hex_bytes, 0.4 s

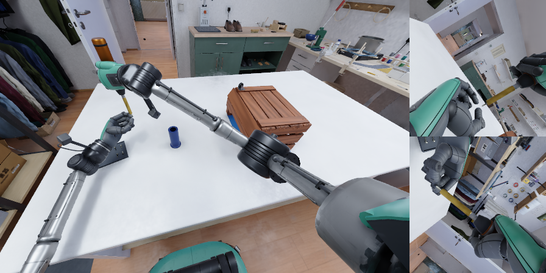R -274 210 470, -23 13 96, -96 15 -25, 0, tips 35 64 103, 20 37 68, 6 36 68, -9 32 64, -22 30 61. L -257 352 411, 86 -19 47, 48 0 -88, 1, tips 17 -35 106, 18 -59 108, 7 -44 74, -10 -40 66, -22 -39 60. Base. Head -14 37. Camera 1243, 3 74 68, 100 -4 0

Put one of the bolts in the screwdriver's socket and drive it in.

79D7C87E2800800800FFF80080080080080080080080080080080080080E7FE8097E582782F7D68007F6FCB800800800800800800800800800800800800800800800800800800800800
